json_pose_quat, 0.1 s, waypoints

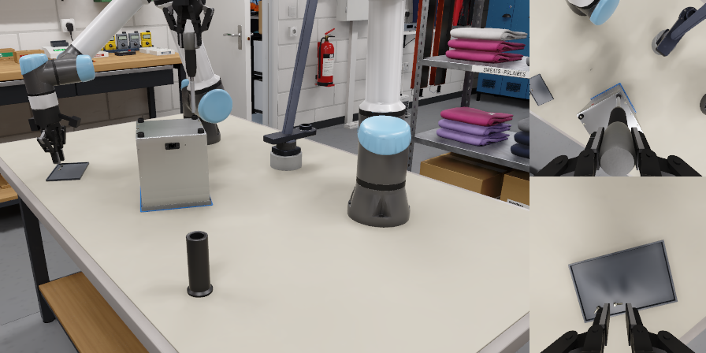R 577 -397 815, -8 4 -100, 70 72 -3, 20. L 298 -43 1163, 2 0 -100, -60 80 -1, 34. Camera 965 1124 1275, -58 -74 -35, -79 62 0
{"right": {"position": [0.577, -0.397, 0.815], "rotation": [0.044, -0.377, -0.925, -0.002], "gripper": 0.020}, "left": {"position": [0.298, -0.043, 1.163], "rotation": [0.008, -0.314, 0.950, -0.001], "gripper": 0.034}}

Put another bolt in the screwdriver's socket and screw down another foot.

{"right": {"position": [0.576, -0.398, 0.815]}, "left": {"position": [0.298, -0.043, 1.165], "rotation": [0.009, -0.318, 0.948, -0.001], "gripper": 0.024}}
